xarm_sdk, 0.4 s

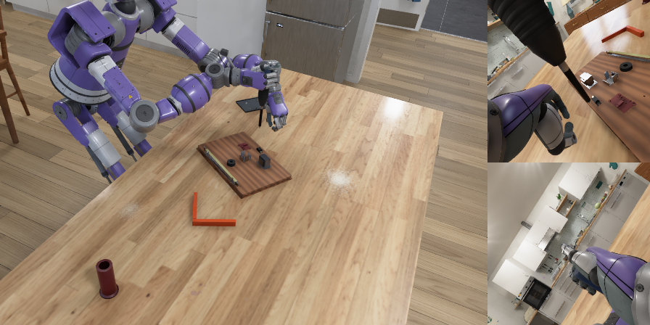R 652 103 1071, 58 81 9, 81 -58 2, 0, tips 65 95 80, 22 45 82, 5 42 80, -11 39 78. L 659 99 833, -1 0 -100, -76 65 1, 2, tips 18 -35 107, 18 -59 108, 6 -43 74, -10 -40 66. Base. Camera 1054 -1205 1717, -28 74 -62, 91 41 8
right.set_servo_cartesian([652.2, 102.9, 1071.3, 15.3, -84.8, -140.9])
right.set_gripper_position(0)
right.move_thumb(65.4, 94.7, 80.1)
right.move_index(21.6, 44.8, 82.0)
right.move_middle(4.7, 41.7, 79.7)
right.move_ring(-11.2, 39.3, 77.7)
left.set_servo_cartesian([659.3, 98.7, 833.4, 179.6, -0.2, -130.5])
left.set_gripper_position(15)
left.move_thumb(17.6, -34.6, 106.7)
left.move_index(18.2, -59.4, 108.0)
left.move_middle(6.5, -43.1, 74.2)
left.move_ring(-9.9, -40.4, 66.2)
base.move(0.0, 0.0, 0.0)

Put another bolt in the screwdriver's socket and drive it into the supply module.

right.set_servo_cartesian([669.1, 68.5, 1030.0, 14.0, -85.4, -143.4])
right.move_thumb(64.2, 95.3, 80.1)
right.move_index(21.5, 45.6, 77.3)
right.move_middle(4.8, 42.3, 75.0)
right.move_ring(-11.3, 39.6, 74.1)
left.set_servo_cartesian([660.7, 95.8, 832.8, 179.9, -0.1, -130.2])
left.set_gripper_position(16)
left.move_index(18.6, -59.2, 107.6)
left.move_middle(6.4, -43.2, 74.4)
left.move_ring(-9.9, -40.4, 66.3)
base.move(-0.1, -0.1, 0.0)
